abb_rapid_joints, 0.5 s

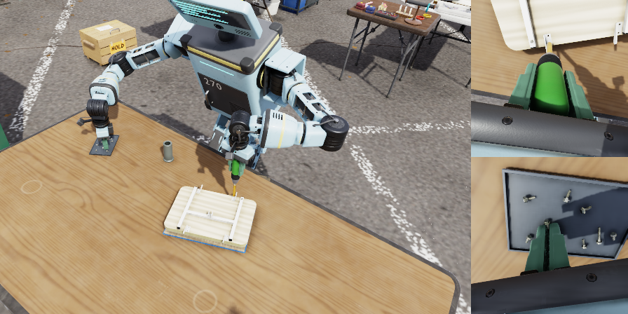R joints 71 55 -61 94 66 -84 -110, 489 -361 15, 0 0 -100, -59 -81 0, 3. L joints 105 65 -82 127 87 -92 62, 395 286 186, -1 0 -100, 2 -100 0, 33. Torso joints 431. Base. Camera 1232 803 1094, -64 -40 -65, -58 81 7
T_ROB_R: MoveAbsJ [71.0,54.6,-61.5,93.5,66.1,-83.8,-109.9], vmax, fine, tool0;
T_ROB_R: g_MoveTo 2.7;
T_ROB_L: MoveAbsJ [105.3,64.9,-82.2,126.6,87.2,-92.3,62.3], vmax, fine, tool0;
T_ROB_L: g_MoveTo 32.8;
Set_torso [431.3];
Set_base [0.0,0.0,0.0];

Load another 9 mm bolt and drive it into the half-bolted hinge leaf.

T_ROB_R: g_MoveTo 6.2;
T_ROB_L: MoveAbsJ [105.0,65.0,-82.3,126.7,86.7,-92.1,62.3], vmax, fine, tool0;
T_ROB_L: g_MoveTo 22.7;
Set_base [0.0,0.1,0.0];
